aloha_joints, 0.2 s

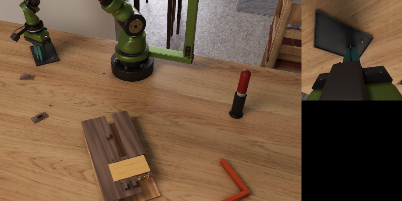R joints 48 37 -41 115 24 49 69, 56 -375 18, 0 0 -100, 24 97 0, 6. Camera 1050 395 856, -70 -21 -68, -29 96 1
[0.832, 0.640, -0.720, 2.006, 0.411, 0.853, 1.209, 0.07]

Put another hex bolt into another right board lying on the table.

[0.813, 0.608, -0.735, 2.016, 0.395, 0.867, 1.217, 0.00]
